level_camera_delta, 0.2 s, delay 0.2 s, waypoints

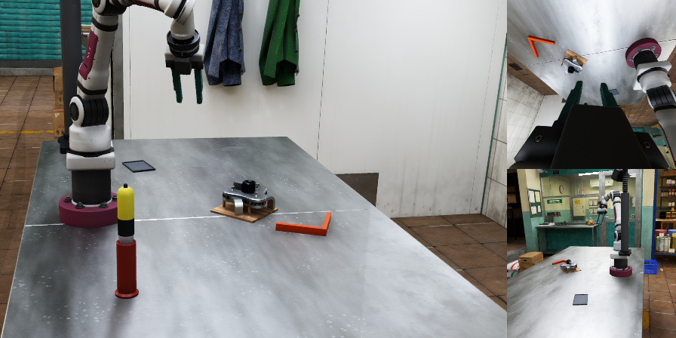R -135 267 1487, 4 85 52, -100 0 7, 35. Camera 1391, 1 28 96, 100 -4 0

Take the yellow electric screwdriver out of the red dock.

R470490410477498501507
